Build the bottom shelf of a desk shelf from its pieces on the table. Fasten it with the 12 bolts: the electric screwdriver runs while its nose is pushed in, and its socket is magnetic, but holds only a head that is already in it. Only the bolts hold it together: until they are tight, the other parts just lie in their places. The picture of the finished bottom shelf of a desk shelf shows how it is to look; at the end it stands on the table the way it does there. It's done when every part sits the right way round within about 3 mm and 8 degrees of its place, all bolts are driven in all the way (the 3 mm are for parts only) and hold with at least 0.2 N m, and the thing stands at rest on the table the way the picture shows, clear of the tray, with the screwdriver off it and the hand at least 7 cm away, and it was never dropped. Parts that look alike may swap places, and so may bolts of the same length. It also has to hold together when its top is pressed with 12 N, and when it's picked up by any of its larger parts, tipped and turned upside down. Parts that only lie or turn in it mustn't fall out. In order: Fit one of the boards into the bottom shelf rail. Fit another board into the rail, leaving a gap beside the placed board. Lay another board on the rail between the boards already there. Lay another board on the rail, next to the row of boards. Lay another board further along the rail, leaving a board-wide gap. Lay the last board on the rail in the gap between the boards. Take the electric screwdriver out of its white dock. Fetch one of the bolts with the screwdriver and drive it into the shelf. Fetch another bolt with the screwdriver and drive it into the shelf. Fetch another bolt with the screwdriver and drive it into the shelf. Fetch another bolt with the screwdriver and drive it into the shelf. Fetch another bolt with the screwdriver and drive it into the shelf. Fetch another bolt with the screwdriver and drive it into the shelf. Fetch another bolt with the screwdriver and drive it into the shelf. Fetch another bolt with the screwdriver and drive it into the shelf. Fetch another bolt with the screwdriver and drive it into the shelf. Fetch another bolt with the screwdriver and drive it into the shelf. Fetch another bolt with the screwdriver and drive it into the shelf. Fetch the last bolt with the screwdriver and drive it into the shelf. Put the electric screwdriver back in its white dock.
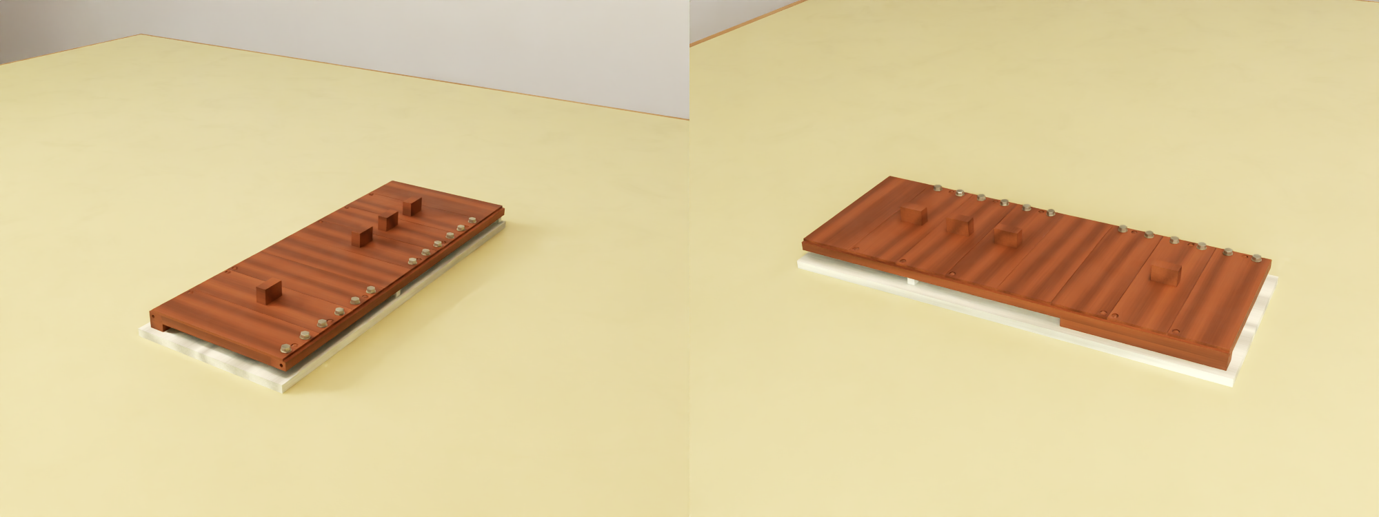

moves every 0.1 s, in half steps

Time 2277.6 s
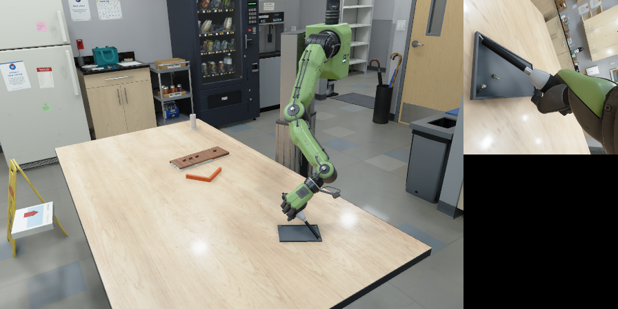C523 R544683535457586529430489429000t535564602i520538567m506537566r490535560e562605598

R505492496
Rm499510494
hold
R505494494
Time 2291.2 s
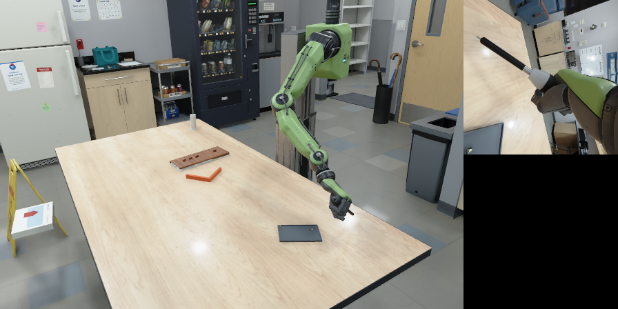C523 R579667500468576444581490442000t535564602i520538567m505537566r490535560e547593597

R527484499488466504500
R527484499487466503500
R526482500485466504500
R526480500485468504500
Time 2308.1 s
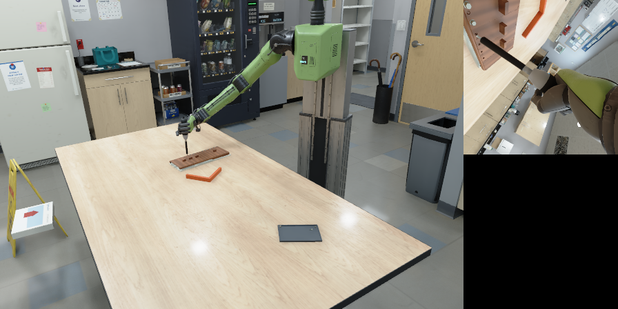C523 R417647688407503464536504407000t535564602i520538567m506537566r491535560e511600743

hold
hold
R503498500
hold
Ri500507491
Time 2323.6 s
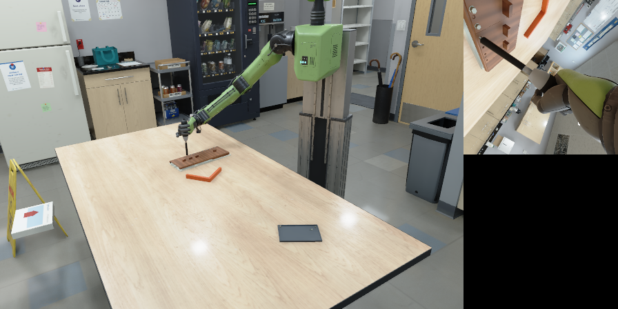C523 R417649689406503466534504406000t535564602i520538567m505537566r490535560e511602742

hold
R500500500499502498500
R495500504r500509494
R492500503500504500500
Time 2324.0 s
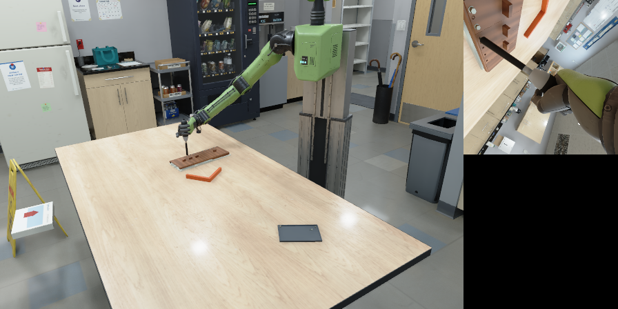C523 R417649689406504466534503406000t535564602i520538567m505537566r490535560e511602741

hold
R500500503
R507500502500498500500m500510494
R511500501501496502500
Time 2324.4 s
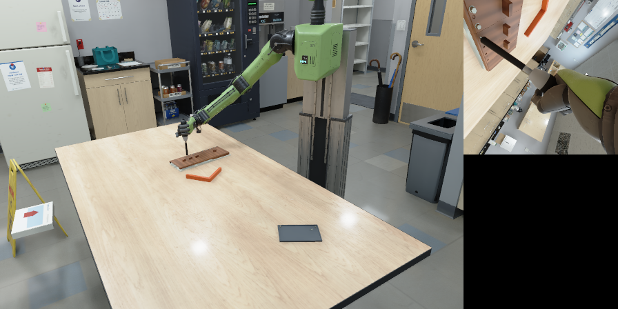C523 R417649689406504467533503406000t535564602i520538567m505537566r491535560e511601741

R508498501501496502500
R503500500
R496502495500502500500
R493502491502504499500i501506491
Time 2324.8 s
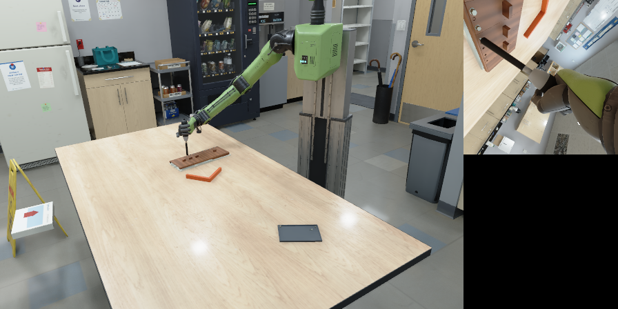C523 R417649689406503466534503406000t535564602i520538567m505537567r491535560e511602741

hold
R496502498r499509493
R500500503
R502500506498498501500
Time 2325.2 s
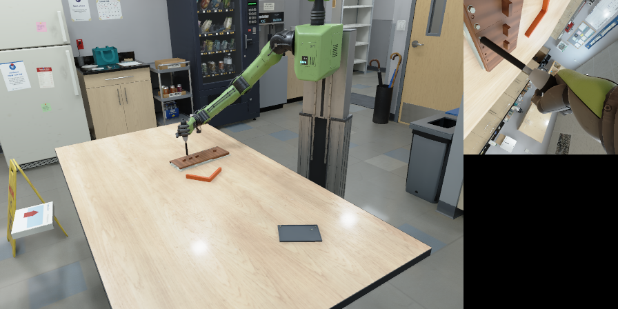C523 R417649688406505467533504406000t535564602i520538567m505537567r490535560e511602742

hold
hold
R500502500500500500500
hold
hold
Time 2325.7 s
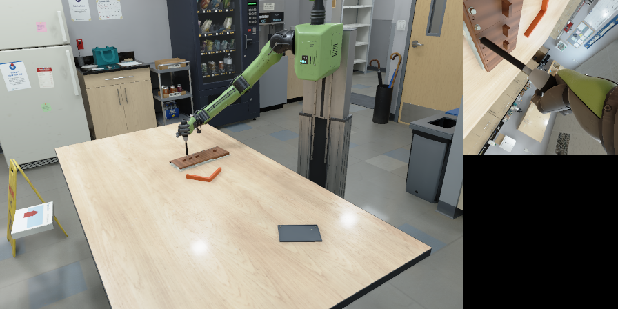C523 R417649689406504467533503406000t535564602i520538567m505537566r490535560e511601741

hold
hold
hold
hold
hold
hold
hold
hold
hold
hold
hold
hold
hold
hold
hold
Ri500507491
Rr499509494
Rm500510493
hold
hold
hold
hold
hold
hold
hold
hold
hold
Ri501506491
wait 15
Rm501510494
hold
hold
hold
hold
Rm500510493r500509493
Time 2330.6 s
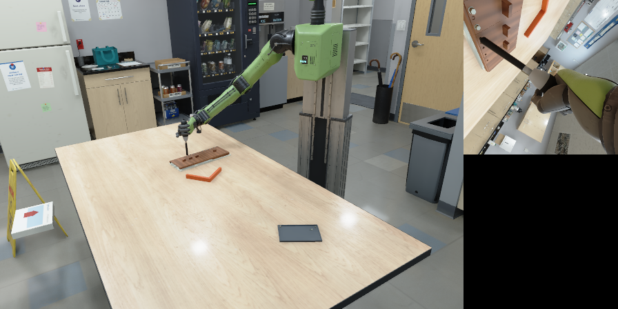C523 R417649689406504467533503406000t535564602i520538567m506537567r490535560e511601741

hold
hold
Rm499510494
hold
hold
hold
Rr499509494
hold
hold
hold
hold
hold
hold
hold
Rm500510493
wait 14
R498504501
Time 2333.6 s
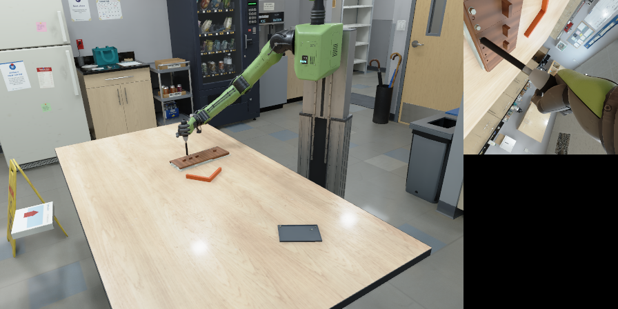C523 R417649689406504467533503406000t535564602i520538567m505537566r490535560e511601741

R497506500500502500500
R497508500
R500508500501504502500
hold
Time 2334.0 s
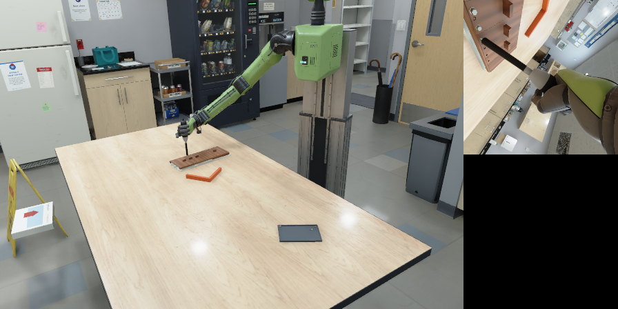C523 R416650689405505468532503405000t535564602i520538567m505537566r490535560e511602741

R498506501
Rr499509493
R498506501
hold
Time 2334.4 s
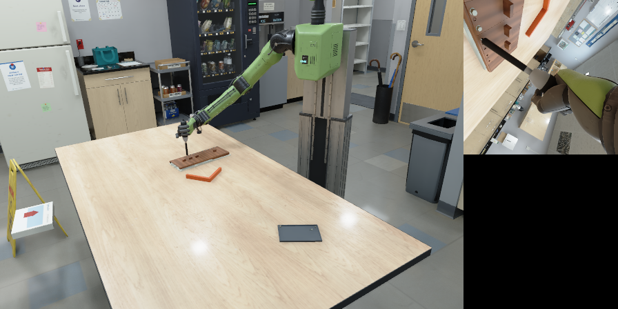C523 R416650689405505469531503405000t535564602i520538567m505537566r490535560e511602740

hold
hold
R500506503
hold
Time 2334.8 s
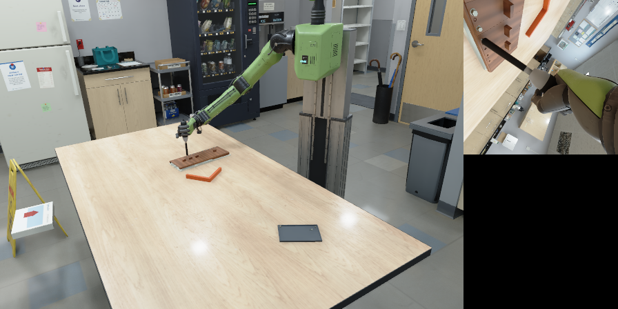C523 R416650689405505469531504405000t535564602i520538567m505537566r490535560e512602740

R498506501m501511494
hold
R500506500
hold
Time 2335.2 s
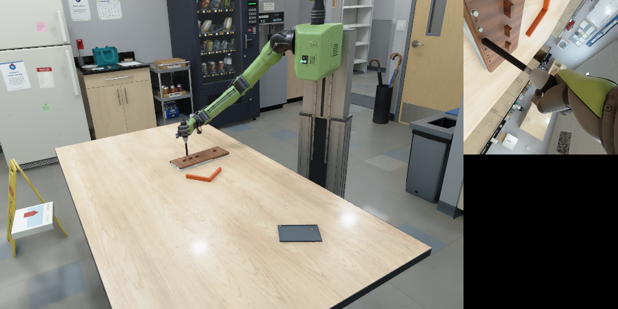C523 R416650689405505469531504405000t535564602i520538567m506537567r490535560e512602740

R498506501
R498508501m500510494
hold
hold
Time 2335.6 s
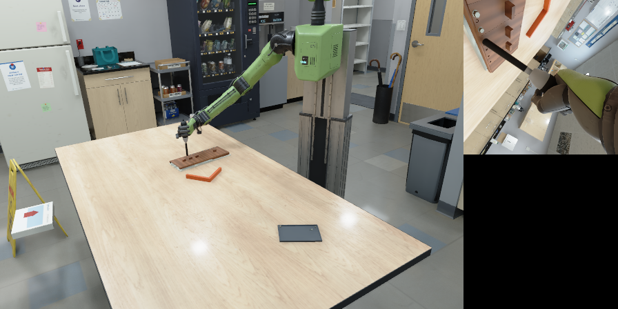C523 R416650689405505469531504405000t535564602i520538567m506537567r490535560e511603741

hold
R501506502500502503500m499510493r499509494
hold
hold
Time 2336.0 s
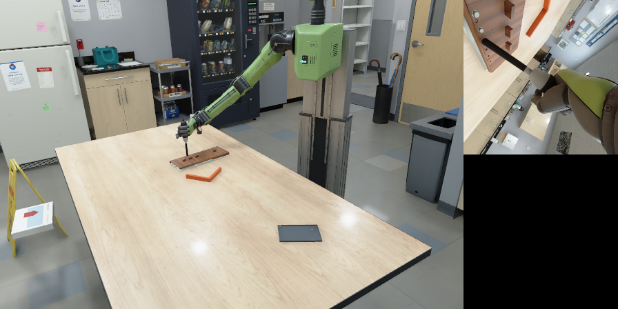C523 R417650689405505469531503405000t535564602i520538567m505537566r490535560e512602740

R498508501
hold
hold
Rr500509493
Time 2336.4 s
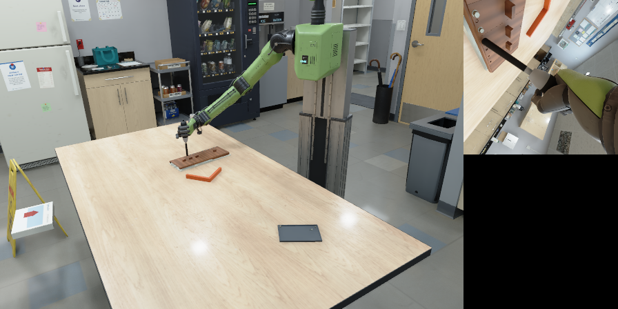C523 R416651689405505470530503405000t535564602i520538567m505537566r490535560e512602740

hold
hold
Ri501507492
hold
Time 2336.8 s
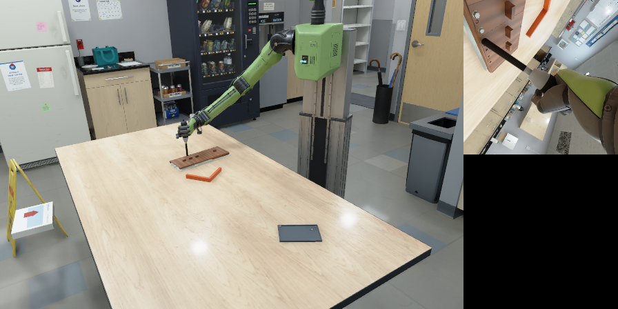C523 R417650689405505469531504405000t535564602i520538567m505537566r491535560e512602740

Rm501510493
hold
hold
hold
hold
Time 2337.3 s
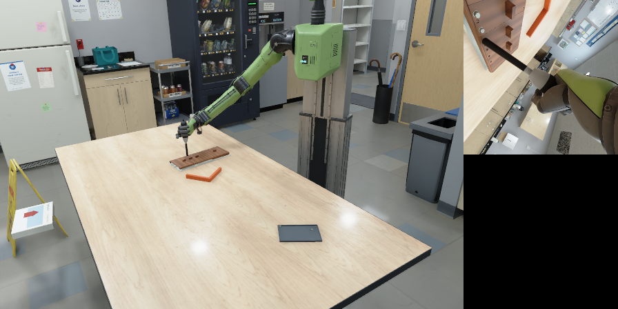C523 R416651689405505470531504405000t535564602i520538567m505537566r491535560e512602740

hold
Ri501506491
Rm499510494
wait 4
Rm500510493
Rr499509493
R500504500
R500500500500498503500
R500498500
R502498499500496503500
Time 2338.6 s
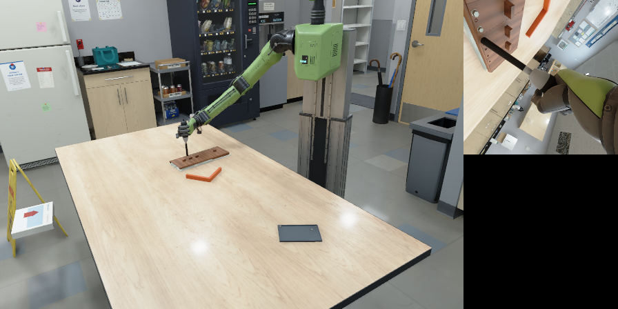C523 R417650689405504469532504405000t535564602i520538567m505537566r490535560e512602740

R507498492506496505500i500507491
R512498480516496511500
R518498474521498514500
R519500470525498516500
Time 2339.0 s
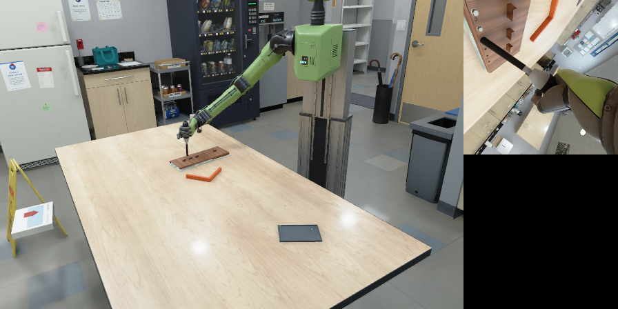C523 R419649684406502467533517407000t535564602i520538567m505537566r490535560e513602743

R519502470525500516500
R518504471525500516500
R519506472524502517500
R518506471524502517500m501510494
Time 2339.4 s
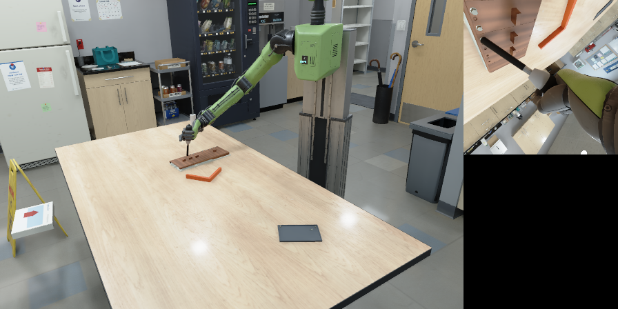C523 R423650678406496467529536412000t535564602i520538567m505537566r490535560e516602745

R518506474522502516500
R514508476520500512500
R509502488513498507500
R502494496i501506491
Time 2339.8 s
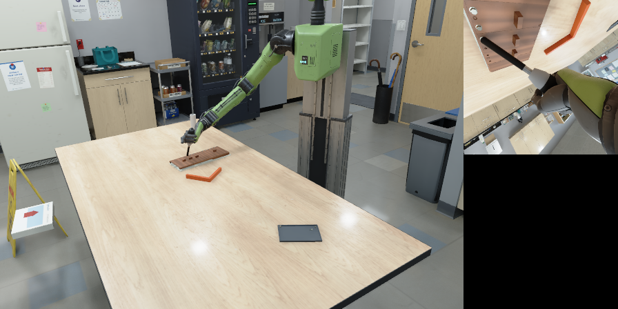C523 R426651674406493467525549416000t535565602i520538567m506537567r490535560e518604745

R494488499
R490482500m499510493
R494488499500500500500
hold
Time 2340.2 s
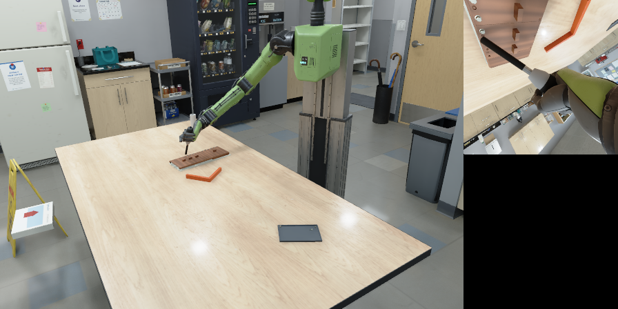C523 R424649674406493467526549417000t535564602i520538567m505537566r490535560e516603746

R502496499500500500500r499509494
hold
R501498502
hold
hold
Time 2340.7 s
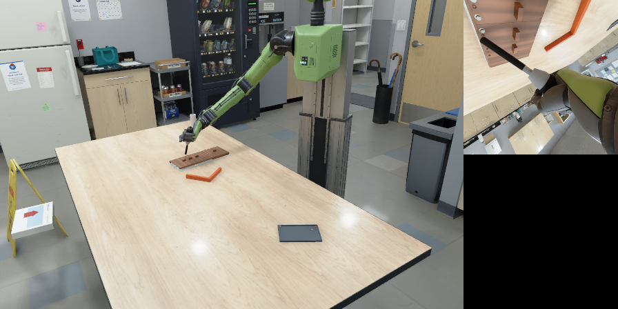C523 R424649674406493467525549417000t535564602i520538567m505537566r490535560e516604746

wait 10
Rr500509493
hold
hold
hold
hold
hold
hold
Rm501510494
hold
hold
Rr499509493
hold
Rm499510493
hold
hold
Rr499509494
hold
hold
hold
hold
hold
hold
hold
hold
Ri500506490
hold
hold
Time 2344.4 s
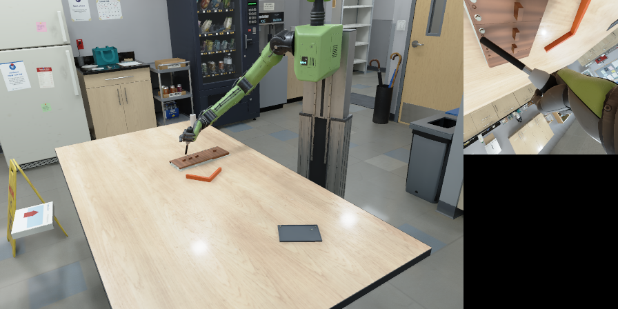C523 R424649674406493467525549417000t535564602i520538567m505537566r490535560e516604746

hold
hold
hold
Rr499509493
Ri501506491
hold
hold
hold
hold
hold
hold
hold
hold
hold
Rm500511494
hold
hold
hold
hold
hold
hold
hold
hold
hold
hold
Rm500510493
hold
hold
Rr500509494
hold
hold
hold
hold
hold
hold
hold
hold
hold
hold
hold
hold
Ri501507491r499509493
hold
hold
hold
hold
hold
Rr499509494
hold
hold
hold
hold
hold
hold
Ri500507491
hold
hold
hold
hold
hold
Rr499509493
hold
hold
hold
hold
Ri501506491
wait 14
Rr500509493
hold
hold
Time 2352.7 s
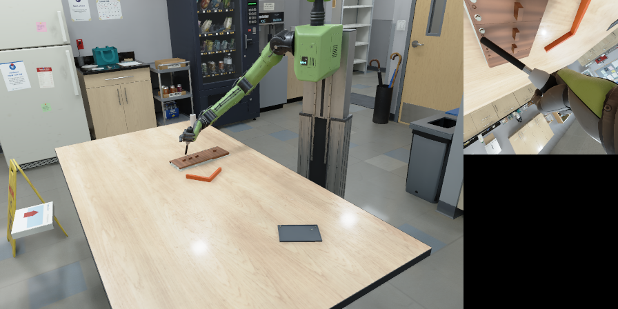C523 R424649674406493467525549417000t535564602i520538567m506537566r491535560e516604746

hold
hold
hold
hold
hold
hold
Rr499509494
hold
Rm500510494
hold
hold
hold
hold
hold
hold
hold
Rr499509493
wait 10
Rm499510493
hold
hold
hold
hold
Rm500510493
hold
hold
hold
hold
hold
hold
hold
hold
Rm501510494
R503494500e502494496
R503484500e502482496
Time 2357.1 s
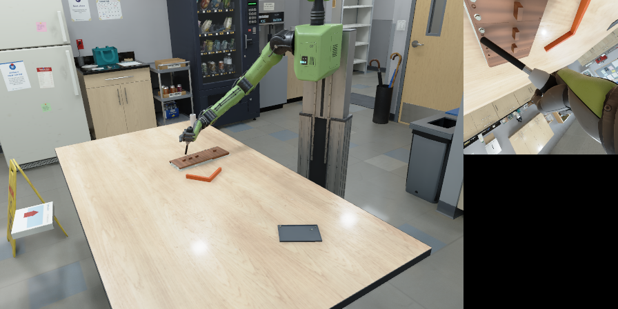C523 R424648674406492467525549416000t535564602i520538567m506537567r490535560e517603746

R503466500e502466499
R503452500e500452500
R503444500e500444500
R503446500m499510493e502446499
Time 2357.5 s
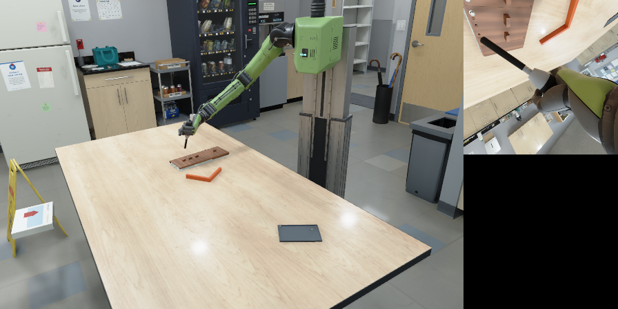C523 R424639674406492467525549417000t535564602i520538567m506537567r490535560e517595746

R503456500e503454498
R503472500
R503488500
R501496502
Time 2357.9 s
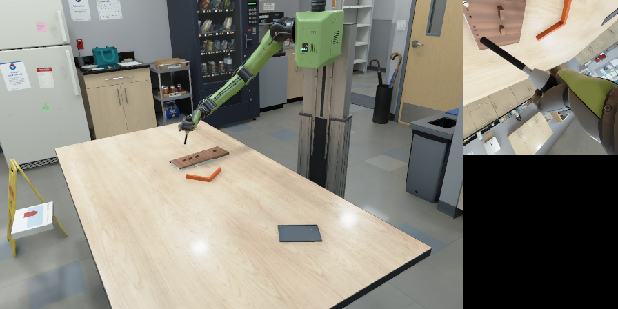C523 R424634674406493467526549417000t535564602i520538567m505537566r490535560e517589746

hold
hold
hold
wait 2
R500498500
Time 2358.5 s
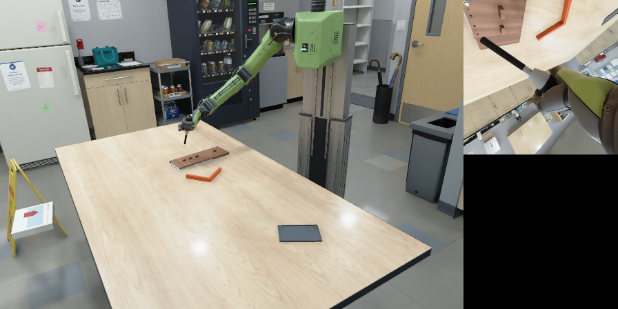C523 R424634674406493467526549417000t535564602i520538567m505537566r490535560e516589746

R500498497 B500500504
R507496489 B500500511
R513494477500498500500 B500500520
R518492468498498501500 B500500529
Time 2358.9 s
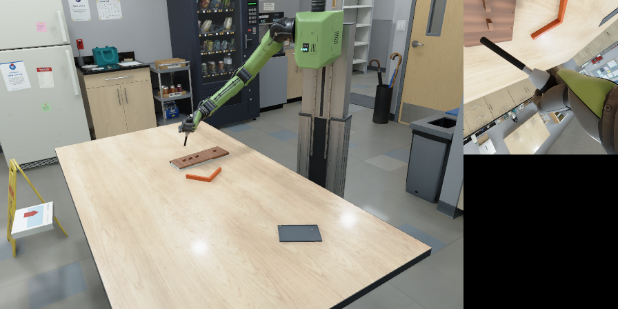C523 R426634664407492463529549417000t535564602i520538567m505537566r490535560e516589743

R521490461497498502500 B500500538
R522490460497498502500m500510494 B500500546
R525492463 B500500553
R524492469498500501500 B500500560
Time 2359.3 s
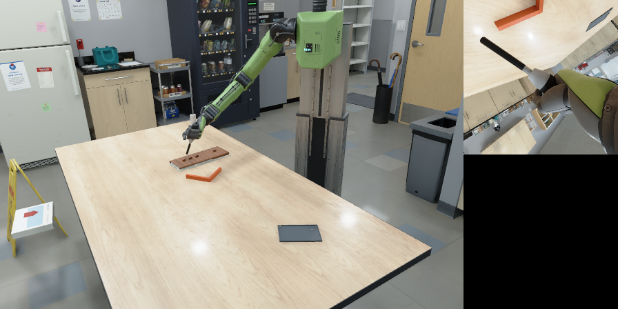C523 R435632637413489452538548421000t535564602i520538567m505537567r490535560e513593728

R524492472497498502500 B500500566
R523494474 B500500571
R521496478498500501500 B500500575
R519496482 B500500579
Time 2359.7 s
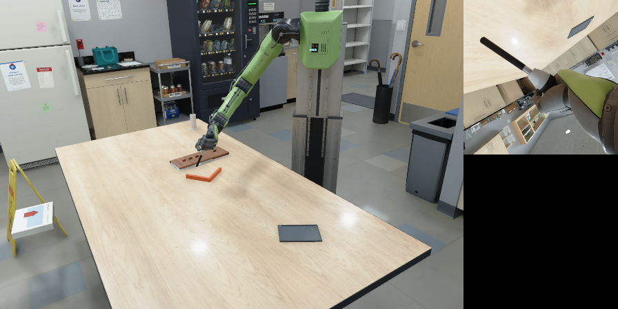C523 R459631594427486433554547430000t535564602i520538567m505537566r490535560e511596706

R519496485498500501500 B500500583
R517496489 B500500585
R514496492 B500500585
R510498497m501510493 B500500585
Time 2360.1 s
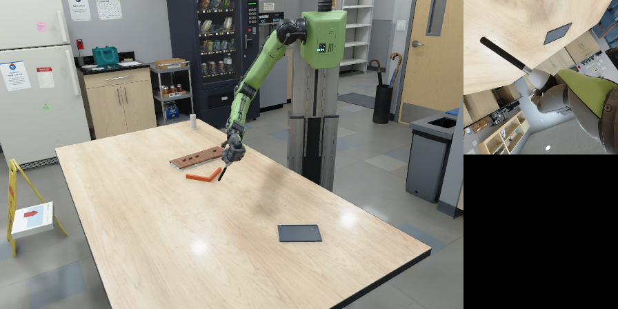C523 R491631559445485418569546445000t535564602i520538567m505537566r490535560e513598682

B500500585
B500500583
R496496505 B500500580
R489498506 B500500576
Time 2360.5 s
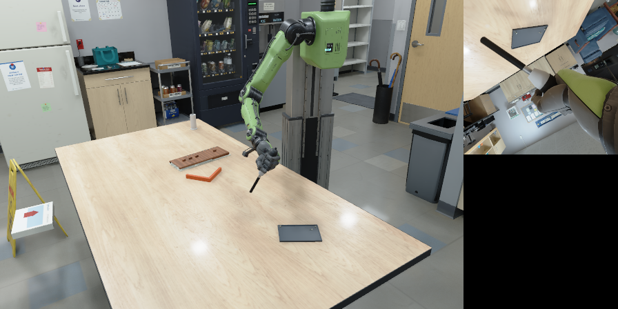C523 R521631538464485408579546461000t535564602i520538567m506537566r490535560e518599660

R483498508m499510494 B500500572
R479498509504498499500 B500500566
R476498508 B500500560
R472500506504500499500 B500500553
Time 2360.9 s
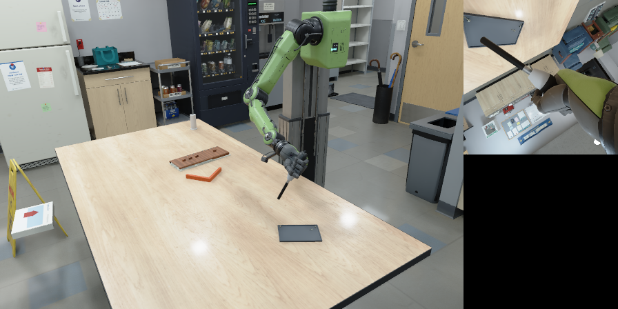C523 R552631524485486402586547480000t535564602i520538567m505537566r490535560e523596643

R468502505506500501500 B500500546
R464502503 B500500538
R461502502506500501500 B500500530
R460504501506500501500 B500500521
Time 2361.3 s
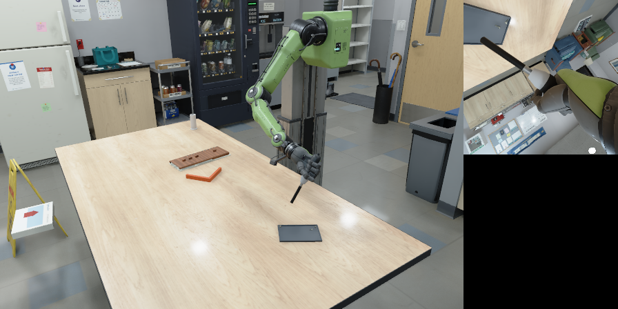C523 R562632519495489401587548490000t535564602i520538567m505537566r490535560e526593633

R457504500506500501500 B500500512
R456504499506502501500 B502500504
R459504499506502501500 B510500500
R469504499504502502500 B523500499
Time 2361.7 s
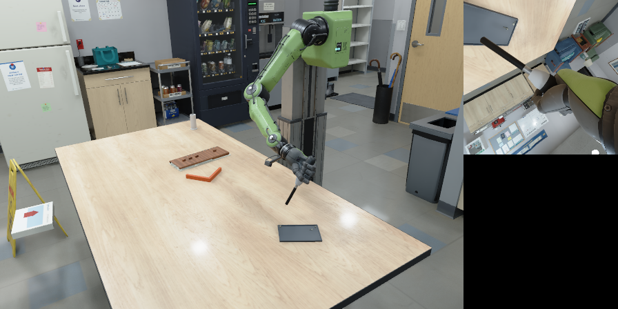C523 R557633516496492400587548492000t535564602i520538567m505537566r490535560e524590629

R484504495 B537500499
R499504493 B549500499
Rr500509494 B557500500
B562500500
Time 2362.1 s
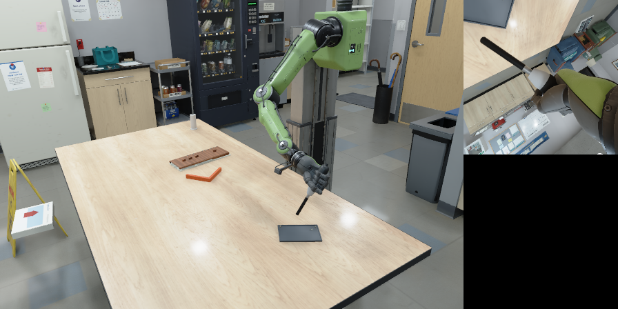C523 R564634500495493400587549492000t535564602i520538567m505537566r491535560e533589613

B564500500
B564500500
B559500500
B551500500
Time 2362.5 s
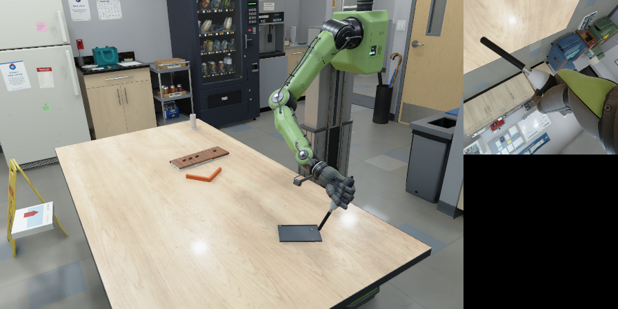C523 R579634475495493400587549492000t535564602i520538567m505537566r491535560e546589590

B541500500
Rr499509494 B528500500
B514500500
R499494508 B504500505
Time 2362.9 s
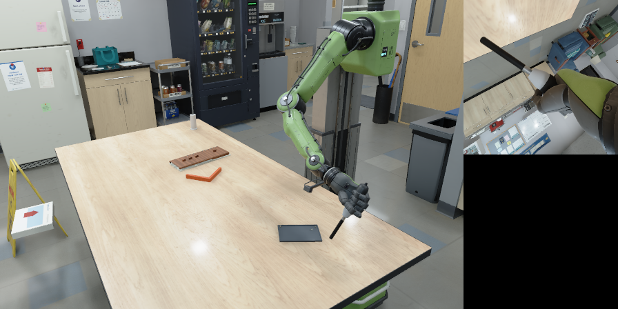C523 R585634466495493400587549492000t535564602i520538567m505537566r491535560e553589579

R513492507499498498500 B500500517
R539488508496498498500 B499500534
R566486504496498498500 B499500550
R576488507494498499500 B500500562
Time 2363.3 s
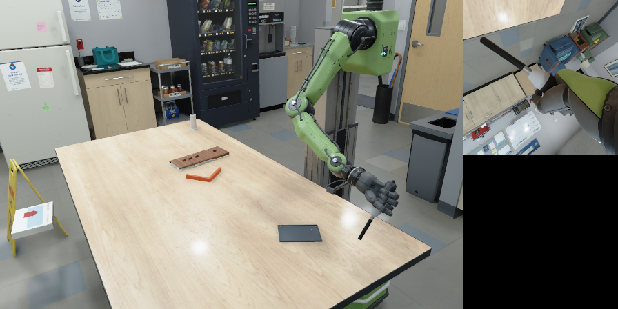C523 R612632464507489401588548501000t535564602i520538567m505537566r491535560e560591574

R570490512494498499500 B500500569
R551492514496500498500 B500500572
R528494514499500498500 B500500571
R508494507 B500500566
